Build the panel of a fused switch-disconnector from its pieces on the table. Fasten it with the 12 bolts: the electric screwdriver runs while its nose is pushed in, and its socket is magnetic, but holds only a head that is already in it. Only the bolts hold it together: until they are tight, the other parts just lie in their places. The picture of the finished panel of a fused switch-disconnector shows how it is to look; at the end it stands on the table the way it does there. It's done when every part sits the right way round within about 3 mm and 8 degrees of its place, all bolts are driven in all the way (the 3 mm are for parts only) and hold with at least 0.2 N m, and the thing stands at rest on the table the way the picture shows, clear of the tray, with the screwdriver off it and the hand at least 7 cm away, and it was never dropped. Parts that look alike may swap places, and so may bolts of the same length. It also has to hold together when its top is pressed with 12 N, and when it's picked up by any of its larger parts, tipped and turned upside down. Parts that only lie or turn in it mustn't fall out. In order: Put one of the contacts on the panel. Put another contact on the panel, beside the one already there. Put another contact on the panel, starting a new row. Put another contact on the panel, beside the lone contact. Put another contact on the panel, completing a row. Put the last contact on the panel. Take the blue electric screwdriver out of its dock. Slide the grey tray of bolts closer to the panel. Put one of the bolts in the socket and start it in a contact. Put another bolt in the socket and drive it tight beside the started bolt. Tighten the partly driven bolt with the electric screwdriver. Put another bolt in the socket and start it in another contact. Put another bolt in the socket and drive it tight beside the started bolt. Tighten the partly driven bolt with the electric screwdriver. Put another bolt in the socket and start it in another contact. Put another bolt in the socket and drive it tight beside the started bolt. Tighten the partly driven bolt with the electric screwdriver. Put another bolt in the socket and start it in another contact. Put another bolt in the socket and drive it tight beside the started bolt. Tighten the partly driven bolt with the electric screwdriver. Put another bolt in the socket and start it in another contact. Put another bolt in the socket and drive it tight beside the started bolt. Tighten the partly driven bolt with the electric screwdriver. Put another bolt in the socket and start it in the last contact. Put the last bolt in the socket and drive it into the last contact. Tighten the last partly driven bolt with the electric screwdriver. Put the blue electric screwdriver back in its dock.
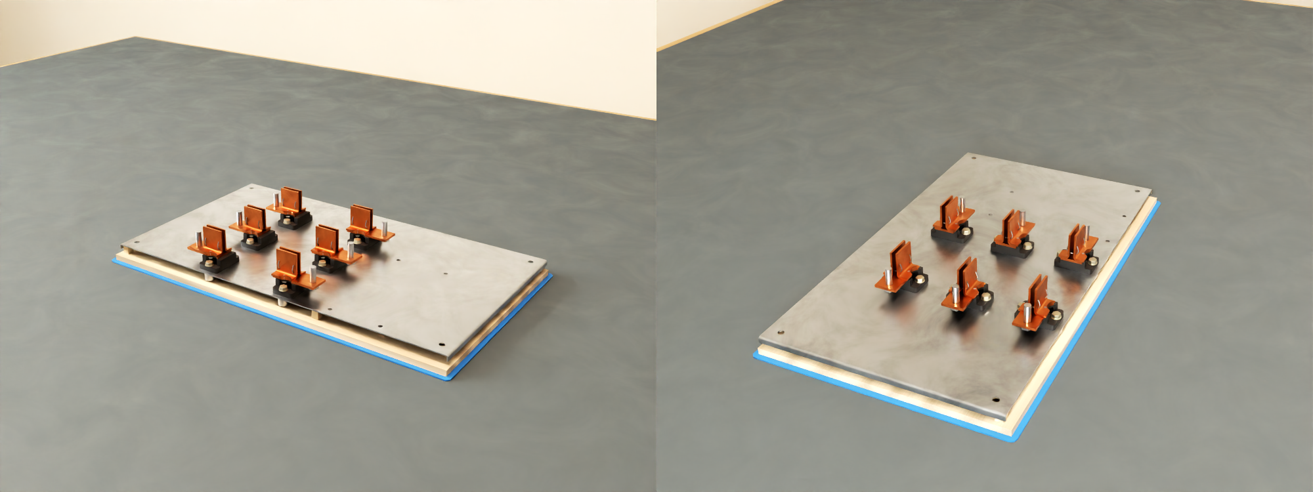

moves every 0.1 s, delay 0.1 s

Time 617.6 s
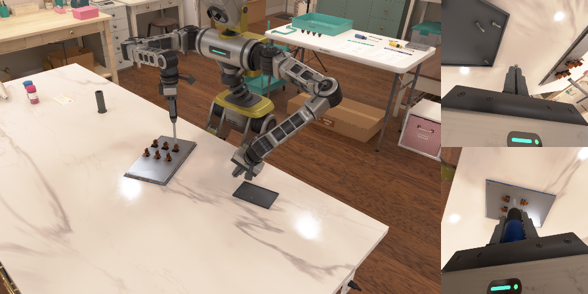C533 R456677582501600501516501401031e408632639 L514723544457581540422445529001e593638546

R540494472499464499500 L482498511492527526500
R540493471500464499500 L482497511492526527500
R540493470500464500500 L483496511491525527500
R534497474499469500500 L483496512490524528500
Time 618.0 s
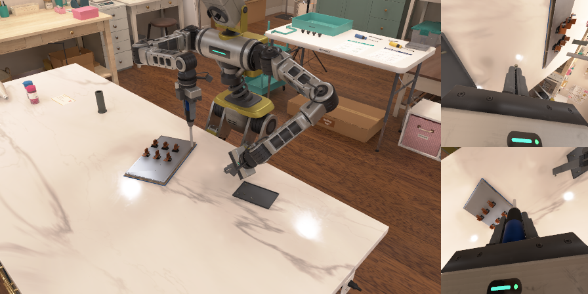C533 R474674570501600502565501424031e423630624 L506722549447568551465428560001e589642544

R526502480499475500500 L482496512489523529500e490511496
R513507489499485499500 L481497512488521530500
R504509496 L482497511488519531500
R499506500500500500500 L483497512487518532500
